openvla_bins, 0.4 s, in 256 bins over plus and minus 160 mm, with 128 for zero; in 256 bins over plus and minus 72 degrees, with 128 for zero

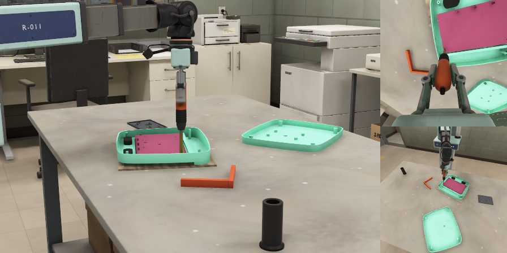R -25 -83 1546, 0 99 15, 3 -15 99, 30. Base. Camera 473, -1 -97 -23

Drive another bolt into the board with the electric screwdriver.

128 128 128 128 128 128 53 128 128 128
